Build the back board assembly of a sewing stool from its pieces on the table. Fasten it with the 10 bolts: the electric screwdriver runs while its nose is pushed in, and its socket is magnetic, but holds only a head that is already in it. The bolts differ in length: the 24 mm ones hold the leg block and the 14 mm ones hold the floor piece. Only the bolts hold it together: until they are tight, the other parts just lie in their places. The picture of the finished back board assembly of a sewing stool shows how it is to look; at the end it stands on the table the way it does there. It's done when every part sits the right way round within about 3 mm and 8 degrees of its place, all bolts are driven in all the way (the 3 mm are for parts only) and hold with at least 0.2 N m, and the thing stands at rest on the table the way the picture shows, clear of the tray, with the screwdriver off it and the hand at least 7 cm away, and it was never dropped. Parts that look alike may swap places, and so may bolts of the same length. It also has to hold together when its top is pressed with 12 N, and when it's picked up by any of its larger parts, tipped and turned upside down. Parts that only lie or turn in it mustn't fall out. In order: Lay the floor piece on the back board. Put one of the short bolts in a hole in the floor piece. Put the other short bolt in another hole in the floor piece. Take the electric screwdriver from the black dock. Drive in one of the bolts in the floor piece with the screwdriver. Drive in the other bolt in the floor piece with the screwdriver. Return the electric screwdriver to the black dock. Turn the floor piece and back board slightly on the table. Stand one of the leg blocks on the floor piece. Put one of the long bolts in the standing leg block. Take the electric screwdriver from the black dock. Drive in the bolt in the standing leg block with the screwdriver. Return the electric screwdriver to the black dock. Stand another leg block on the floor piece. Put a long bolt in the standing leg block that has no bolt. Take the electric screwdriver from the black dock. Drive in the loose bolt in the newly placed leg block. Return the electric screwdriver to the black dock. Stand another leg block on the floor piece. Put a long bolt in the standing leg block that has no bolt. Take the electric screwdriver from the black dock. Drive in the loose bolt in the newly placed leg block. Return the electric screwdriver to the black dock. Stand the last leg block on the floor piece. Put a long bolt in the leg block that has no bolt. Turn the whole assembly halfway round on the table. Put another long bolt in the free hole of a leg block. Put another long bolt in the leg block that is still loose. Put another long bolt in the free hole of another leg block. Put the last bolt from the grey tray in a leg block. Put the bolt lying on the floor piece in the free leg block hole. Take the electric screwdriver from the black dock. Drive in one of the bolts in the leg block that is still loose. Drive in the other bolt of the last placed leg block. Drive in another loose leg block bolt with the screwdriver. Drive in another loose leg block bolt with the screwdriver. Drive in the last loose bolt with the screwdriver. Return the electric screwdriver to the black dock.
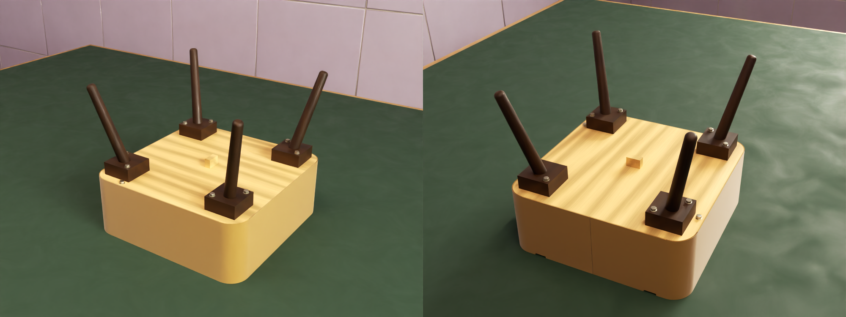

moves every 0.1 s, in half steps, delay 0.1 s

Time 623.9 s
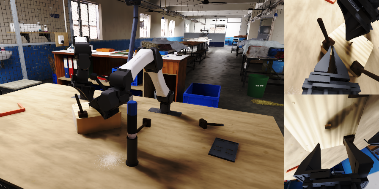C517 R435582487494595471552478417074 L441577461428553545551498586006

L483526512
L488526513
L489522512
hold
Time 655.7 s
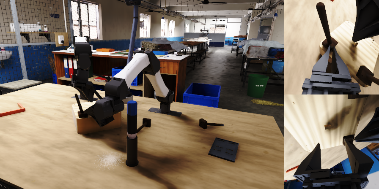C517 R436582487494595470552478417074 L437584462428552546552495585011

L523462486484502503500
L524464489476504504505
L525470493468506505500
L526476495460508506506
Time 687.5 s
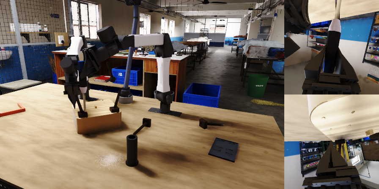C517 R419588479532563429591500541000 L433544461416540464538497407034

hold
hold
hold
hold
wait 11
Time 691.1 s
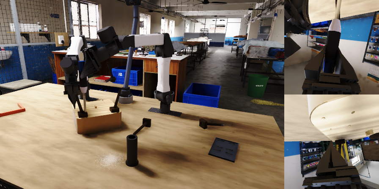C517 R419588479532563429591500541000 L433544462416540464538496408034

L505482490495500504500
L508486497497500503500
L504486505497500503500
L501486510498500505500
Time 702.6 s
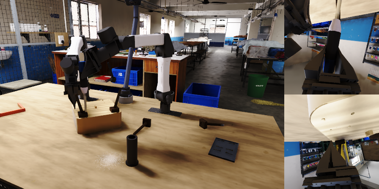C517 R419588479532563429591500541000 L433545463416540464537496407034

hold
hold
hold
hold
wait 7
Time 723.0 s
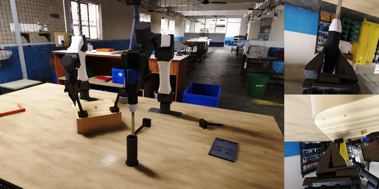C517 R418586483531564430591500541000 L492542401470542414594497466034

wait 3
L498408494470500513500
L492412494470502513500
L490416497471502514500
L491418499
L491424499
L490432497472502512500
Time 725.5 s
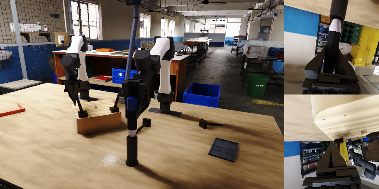C517 R418586483531564430591500541000 L491566402469540414594498465034

L495454479
L493460481479500507500
L492464484483500506500
L494462483483500506500
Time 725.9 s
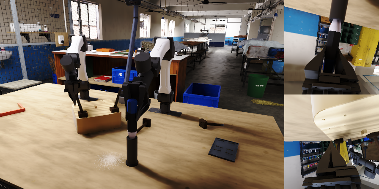C517 R418586483531564430591500541000 L491569402469540414594498465034

L496462482
hold
hold
L496460482485500505500
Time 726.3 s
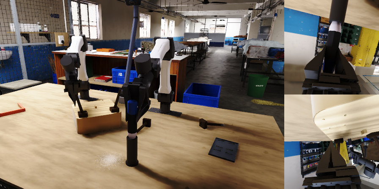C517 R418586483531564430591500541000 L492569402469540414594498465034

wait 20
L495464485487500505500
L496486495494500502500
L500504500500500500500
L501506502502500499500
L501506502502500499524
hold
hold
hold
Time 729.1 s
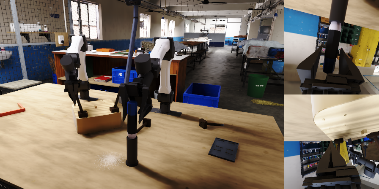C517 R418586483531564430591500541000 L492569402469540414594498465058

hold
hold
hold
hold
hold
hold
hold
hold
hold
hold
hold
hold
hold
hold
hold
hold
hold
hold
hold
hold
hold
hold
hold
hold
hold
hold
hold
hold
hold
hold
hold
hold
hold
hold
hold
R500488500
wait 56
L503500508
L505492515500500500500
L509488525
L511486532
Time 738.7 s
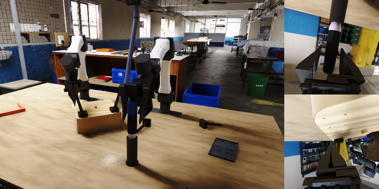C517 R418585483531564430591500541000 L492569403469540414594498465058

L512484540
L517484547500500500503
L517488555502500499500
L516490558504498499484
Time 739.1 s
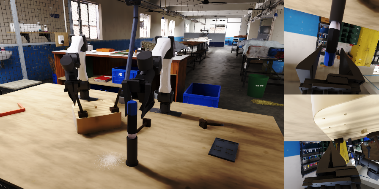C517 R418585483531564430591500541000 L494566410469540414594498465061

L508490559510500499500
L498490560516500497475
L491500554521502495500
L486504545521502493493
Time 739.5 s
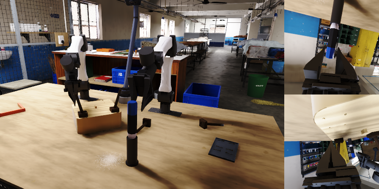C517 R418585483531564430591500541000 L495565418469545416594499465036

L487500534519500493500
L485500531518500491497
L485508535522500490500
L483522542529502486500
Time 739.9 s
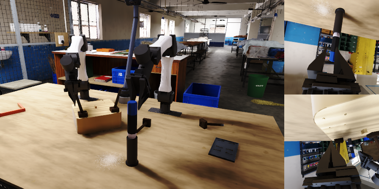C517 R418585483531564430591500541000 L493567427471558424593499463026

L486540545536502483500
L488554544539502480500
L492558543539502480500
L493554545537502478500
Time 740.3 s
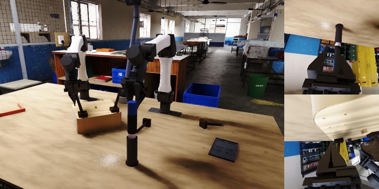C517 R418585483531564430591500541000 L491574435476575439592497461026

L496548544535502479500
L499544545535504479500
L501542546534502477500
L502540548534502477500
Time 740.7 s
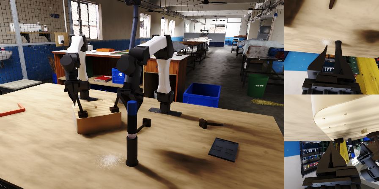C517 R418585483531564430591500541000 L490584443486590459590495458026

L505536549534504475500
L507530550536504475500
L506528547533504473500
L508528542533502473500
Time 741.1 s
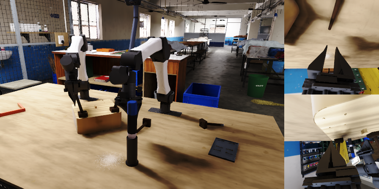C517 R418585483531564430591500541000 L492591453499598481588491454026

L511534536530504472500
L515538531532506472500
L515540524529506473500
L512536517525506476500
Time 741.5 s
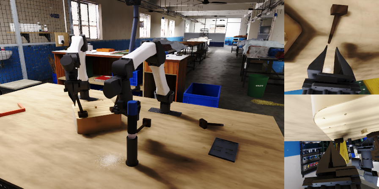C517 R418585483531564430591500541000 L494597461516599502585487449026

L510526511521506482500
L506518506514506486500
L503512503509504490500
hold
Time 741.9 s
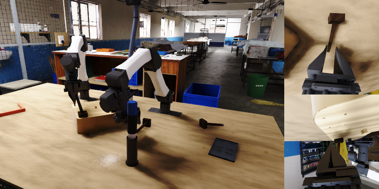C517 R418585483531564430591500541000 L496602464528595515582485445026

hold
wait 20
L501504497
L504508499
L506516500501502497503
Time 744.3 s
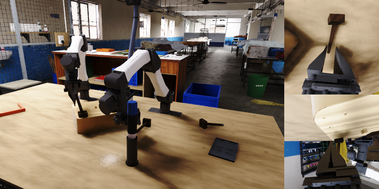C517 R418585483531564430591500541000 L496603464529594517582485445026

L508526499
L510534499503502497495
L510538499
L510540499
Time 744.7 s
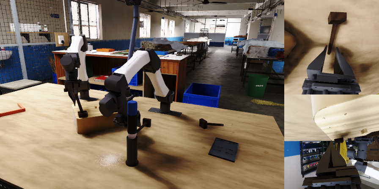C517 R418585483531564430591500541000 L497607463529594517582485444024

L510534499
L509528497
L508522497501502497500
L508518499
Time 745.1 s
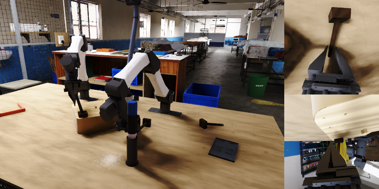C517 R418585483531564430591500541000 L497611463529594517582485444024

hold
hold
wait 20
L506510500502502495476
hold
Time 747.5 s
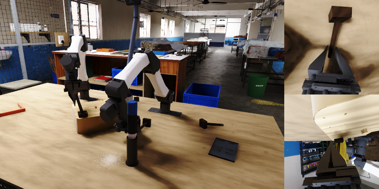C517 R418585483531564430591500541000 L497611463529594517582485444024

hold
L506506498501502497500
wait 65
R501490502500498500517 L506504498
R501492502501494502500 L505490496499502498500
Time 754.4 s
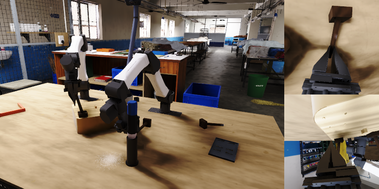C517 R418585483531564430591500541000 L497612463530594517581485444011

R499490504503488503540 L503474497498502501500
R503478508504480505539 L501458497
R504466511505470509536 L499442496498502505500
R507464514506464511500 L499432496498502511500
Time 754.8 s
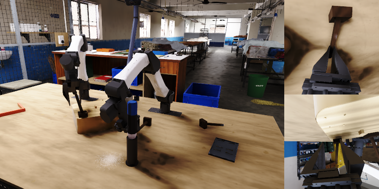C517 R418583484535567434587501549067 L498609464530594518581485444011

R508470516505464509500 L497430499499504515500
R510480516505468507500 L499444503500504517500
R511486513504472505500 L498458505500506519500
R512488509504474505500 L498468505500506519500
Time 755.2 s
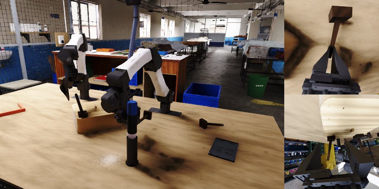C517 R420578488544571445575505566074 L497599464523596518581491442011

R512488509503476503500 L499470509500508519500
R513488506503476501500 L500472511503508520500
R515490507503476501500 L500472511501508521500
R517490507503476501500 L499472509501508521500
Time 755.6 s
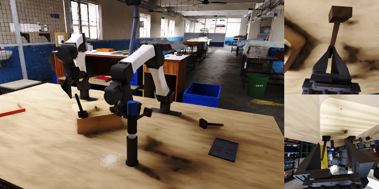C517 R422576490550573453563505577074 L496595465512598518579502438011

R518490509503476501500 L497470510500510523500
R523488511502468499500 L494462513498512530500
R526484514499460498500 L493454515496516536500
R531480517499456496500 L493448517492518539500
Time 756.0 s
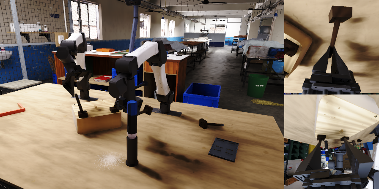C517 R425574492557574463550505587074 L495589467498598517573513433011

R534476518498454494500 L493448517493520541500
R534474518499454492500 L492450520491520539500
R534474518499456490500 L492450520491520539500
R535480515496458489500 L491450522488520538500
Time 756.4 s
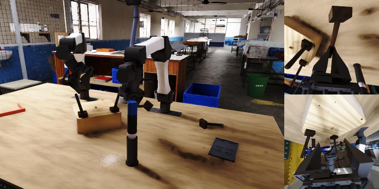C517 R429570494566572478527506596074 L494581469478597515561525425011

R541488513495460487500 L490450520486520539500
R544498510495462485500 L491450522483520536500
R546504505494466483500 L493452524482520534500
R539506501495474487500 L494454525482520534500
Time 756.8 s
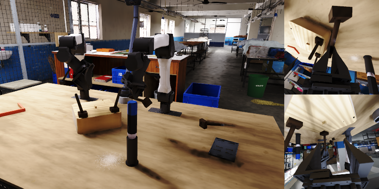C517 R435568497575566493502508600074 L492573473458590511544531416011

R527504499497482491500 L494454525480520535500
R517502500 L493452524479522535500
L493452524478522533500
R508500499501496496500 L493452524476522534500
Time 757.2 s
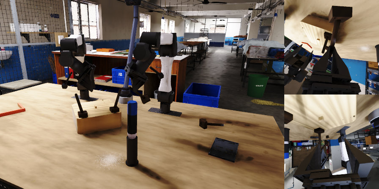C517 R440569497579562501491511599074 L491564477441581507526527407011

L495454527475520532500
L495454527473520533500
L495454527473520533500
L493456528471520532500
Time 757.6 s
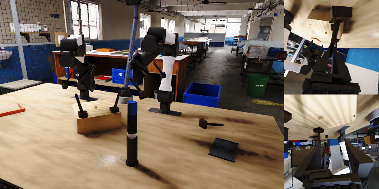C517 R440569497579561501490511599074 L490556482427569504509516402011

L491456529470520530500
L490458531470520530500
L490462531472520529500
L482472532475524526500
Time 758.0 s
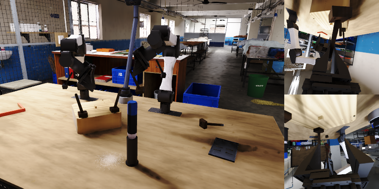C517 R440569497579561501490511599074 L488547488415553503494496400011

L470484530479530520500
L454500525486536515500
L441514525494540513500
L432526530498544511500
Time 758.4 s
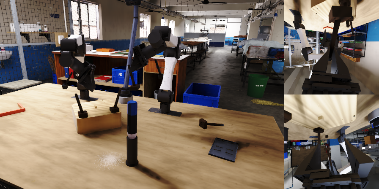C517 R440569497579561501490511599074 L484544492411545512479484403011

L428530536498544511500
L427532545498546511500
L429534551500546511500
L431536556500546511500
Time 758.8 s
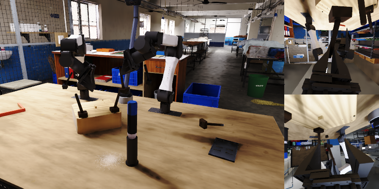C517 R440569497579561501490511599074 L472549498415540534455480413011

L435538563500544511500
L442536569501544510500
L446538576502544512500
L454536574503540509500
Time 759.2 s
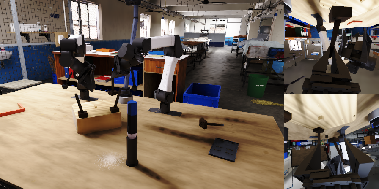C517 R440569497579561501490511599074 L460556509426536557434477428011

L465536570503534509500
L476534553503526508500
L486534539502518506500
L493532522503510503500
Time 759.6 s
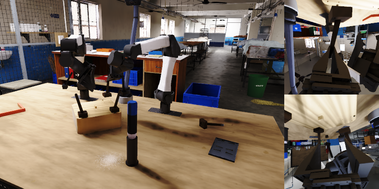C517 R440569497579561501490511599074 L453562521438532571422473444011

L496528512
L498522507503504501500
L498516505
hold
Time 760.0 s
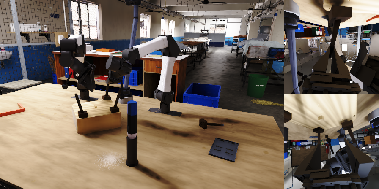C517 R440569497579561501490511599074 L452567523440532573420473446011

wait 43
L500502506
hold
L501502508501502504500
L500502511502502506500
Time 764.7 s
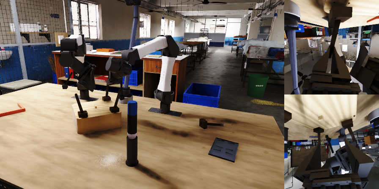C517 R440569497579561501490511599074 L452568523440532574420474446011

L502502512502504506500
L502500512
L501500510
L501502510
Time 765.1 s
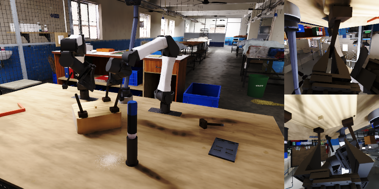C517 R440569497579561501490511599074 L452569523440531574420473446011

L503504508
L502508506503502501500
L506512506503500497500
L506514506502500495500
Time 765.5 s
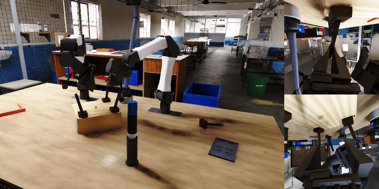C517 R440569497579561501490511599074 L452570523440531574420472447011

L508516506
hold
hold
L508516506504500492500
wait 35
L506516504
L504510505503500497500
L502504506504502499500
hold
L502504506502502499516
hold
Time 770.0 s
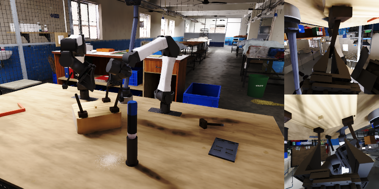C517 R440569497579561501490511599074 L452570523440531574420472447011

hold
hold
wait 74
L501502502
L504498492503500501500
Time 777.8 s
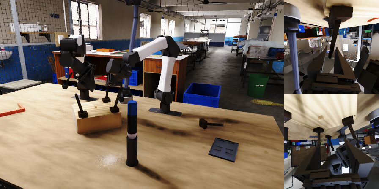C517 R440569497579561501490511599074 L452570524440531574420472447027

L507490483501500502500
L512480473499498503500
L516472462497496503500
L525472457492494501500
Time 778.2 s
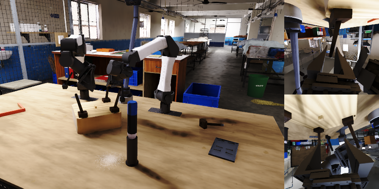C517 R440569497579561501490511599074 L454570521440531573420472447027

L532476453487490498497
L541486447478484493507
L550496444473480488508
L561500444469476485500
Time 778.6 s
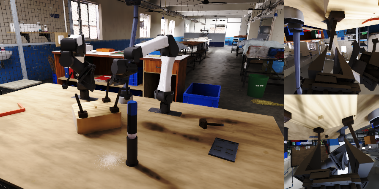C517 R440569497579561501490511599074 L460567513436538567423470444024

L566502447471474483500
L569504448470474481500
L569508450471472478496
L573508453473472478500
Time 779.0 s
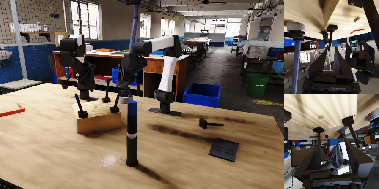C517 R440569497579561501490511599074 L472567501432558545430466437018

L576506456475470477500
L579506459475470477500
L580506461477468476500
L578502468477470478500
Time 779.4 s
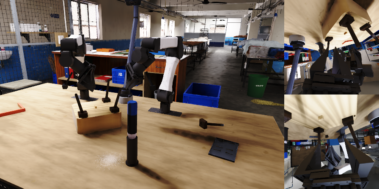C517 R440569497579561501490511599074 L485567492434572521437462432018

L576498469480470479503
L573494459478472480500
L569494442478472480496
L564504422484472478500
